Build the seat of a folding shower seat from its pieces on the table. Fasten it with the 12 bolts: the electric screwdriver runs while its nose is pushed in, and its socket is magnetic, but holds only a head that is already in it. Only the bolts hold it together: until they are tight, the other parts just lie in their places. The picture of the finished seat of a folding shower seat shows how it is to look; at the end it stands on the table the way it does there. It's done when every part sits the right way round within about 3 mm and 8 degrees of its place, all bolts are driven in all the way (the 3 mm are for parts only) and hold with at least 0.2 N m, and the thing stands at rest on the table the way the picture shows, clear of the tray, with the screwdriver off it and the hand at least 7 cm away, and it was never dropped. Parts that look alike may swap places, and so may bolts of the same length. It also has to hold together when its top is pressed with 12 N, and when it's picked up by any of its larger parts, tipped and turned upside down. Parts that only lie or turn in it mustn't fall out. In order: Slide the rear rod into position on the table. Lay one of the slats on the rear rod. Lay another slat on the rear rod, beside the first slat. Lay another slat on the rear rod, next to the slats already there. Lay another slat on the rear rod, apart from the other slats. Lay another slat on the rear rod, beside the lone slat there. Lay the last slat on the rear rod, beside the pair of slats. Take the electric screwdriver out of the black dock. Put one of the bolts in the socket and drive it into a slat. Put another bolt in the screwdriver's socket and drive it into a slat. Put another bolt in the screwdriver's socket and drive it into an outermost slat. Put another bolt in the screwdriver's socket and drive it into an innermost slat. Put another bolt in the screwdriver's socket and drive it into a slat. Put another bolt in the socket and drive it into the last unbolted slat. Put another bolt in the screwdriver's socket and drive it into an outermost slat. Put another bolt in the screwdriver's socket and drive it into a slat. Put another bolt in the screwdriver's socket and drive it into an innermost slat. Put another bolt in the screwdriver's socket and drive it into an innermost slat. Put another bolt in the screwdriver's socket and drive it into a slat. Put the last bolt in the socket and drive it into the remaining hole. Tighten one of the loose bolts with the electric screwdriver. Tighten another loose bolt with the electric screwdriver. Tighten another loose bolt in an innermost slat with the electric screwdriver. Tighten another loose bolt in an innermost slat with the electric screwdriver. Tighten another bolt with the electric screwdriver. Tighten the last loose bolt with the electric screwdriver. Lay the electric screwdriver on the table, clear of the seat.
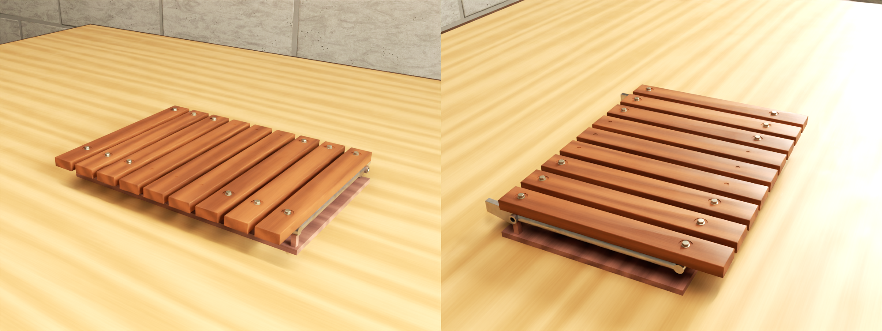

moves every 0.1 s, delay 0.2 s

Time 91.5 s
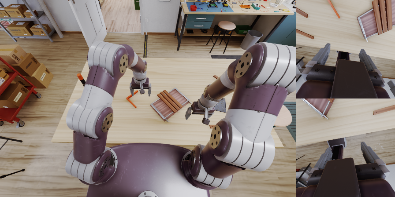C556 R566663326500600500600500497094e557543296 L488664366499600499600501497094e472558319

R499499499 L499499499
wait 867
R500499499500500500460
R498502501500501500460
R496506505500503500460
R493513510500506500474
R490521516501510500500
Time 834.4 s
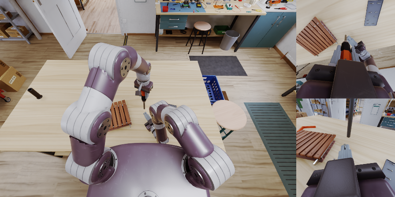C556 R494709355452515586585487550002e514635319 L493663362499600499589500455031e474558315

R495500508498501504500
R496500507
R498500503500500500500
R499499500
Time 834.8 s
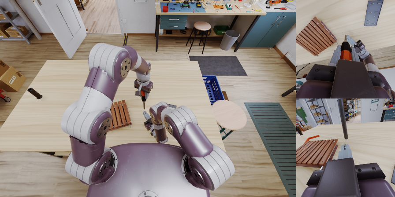C556 R492709358451511587587499549002e514635319 L493663362499600499589500455031e474558315

hold
hold
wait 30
L500499497
L500500496
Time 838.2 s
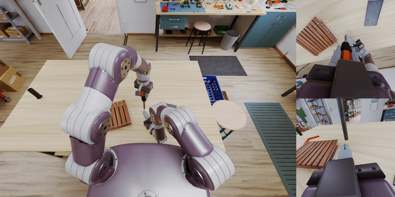C556 R491709359451512587587500549002e514635319 L493663362499600499589500455031e474557315

L499501496
L499501495
L499501494
L499501495
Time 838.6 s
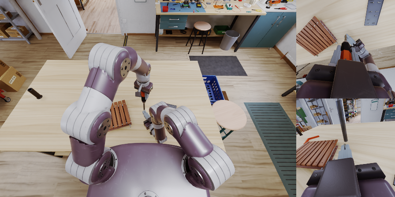C556 R491709359451512587587500549002e514635319 L493664360499600499589500455031e474557314

L500501497
L500500498
L500500499
L500501499
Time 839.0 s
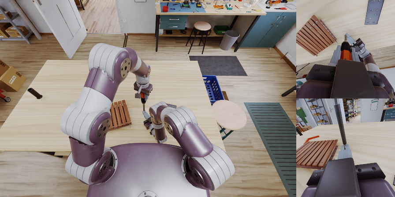C556 R491709359451512587587500549002e514635319 L492665359499600499589500455031e474558314

L500498499
R500498499
hold
hold
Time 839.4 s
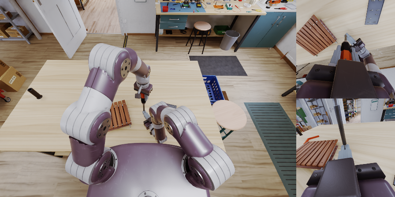C556 R491709359451512587587500549002e514635319 L492665359499600499589500455031e474558314

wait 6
L499499499
hold
L500499498
hold
L501498498
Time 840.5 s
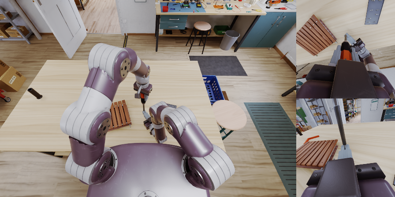C556 R491709359451512587587500549002e514635319 L492665359500600499589500455031e474558314

L502498498
L502498499
L501499500
L500499501
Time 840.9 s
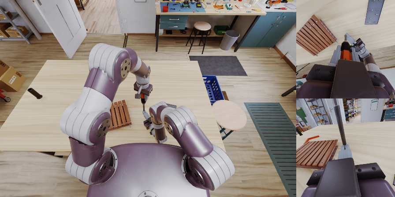C556 R491709359451512587587500549002e514635319 L492665359499600499589501455031e474558314

hold
L499498500
L499498499501504500500
L500498498501510500500
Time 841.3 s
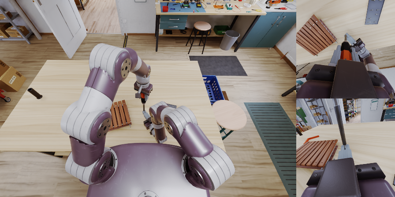C556 R491709359451512587587500549002e514635319 L492665360499600498589500455031e474558315

L500499498501522500500
L501499498501536500500
L501499498501544500500
L501499499500547500500
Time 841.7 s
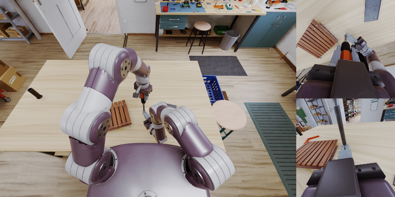C556 R491709359451512587587500549002e514635319 L492665359500600499574499433031e474558314

L500499499500547500500
L500499499501547500500
L500498499501524500500
L500498499501483500500
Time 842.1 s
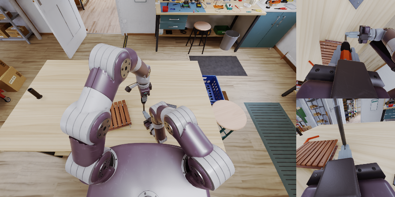C556 R491709359451512587587500549001e514635319 L492665359499600498520499402031e474558314

L500498499501456500500
L501498499500448500500
L501499500500447500500
L500499499500448500500
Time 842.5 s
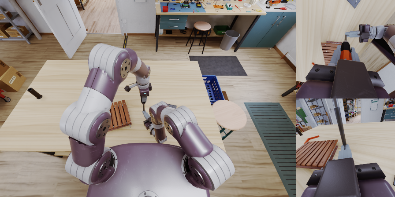C556 R491709359451511587587500549002e514635319 L492665359499600499541500409031e474558314

L499498499500460499500
L500498499500482499500
L500498499500496500500
hold
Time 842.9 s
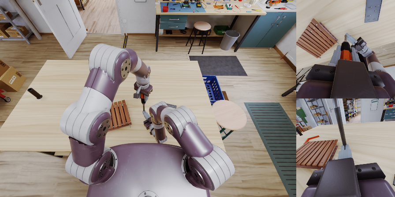C556 R491709359451511587587500549002e514635319 L492665359499600499588500453031e474558314

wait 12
L500497499
hold
L501497499
hold
hold
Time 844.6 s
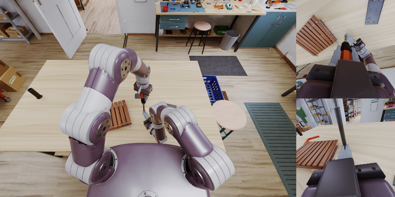C556 R491709359451511587587500549002e514635319 L492665359499600499589500454031e474558314

hold
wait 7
R500500499500500500518
hold
hold
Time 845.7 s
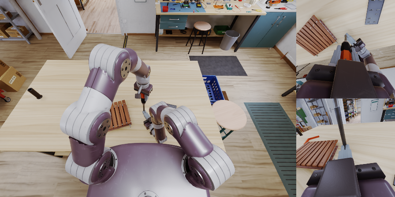C556 R491709359451511587587500549003e514635319 L492665359499600499589500454031e474558315

hold
hold
hold
R501499497
R503499494
